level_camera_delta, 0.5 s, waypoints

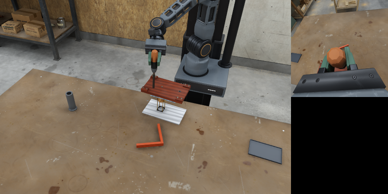R 40 620 977, -11 48 -87, -99 -1 12, 29. Base. Camera 979, 0 65 76, 100 0 0

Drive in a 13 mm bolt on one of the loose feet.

R583499462500474499471 B500500500
